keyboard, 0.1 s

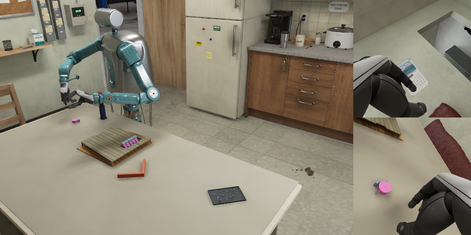R -786 783 1948, 0 100 0, 2 0 -100, 20, tips 15 22 124, 15 71 126, 6 43 74. L -624 638 1556, -79 47 -40, 42 88 21, 14, tips 15 -26 124, 15 -68 125, 6 -44 74. Base. Camera 899, -1 43 90, 100 3 0

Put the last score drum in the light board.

R> x1 L> x1 B -1 1 2.1
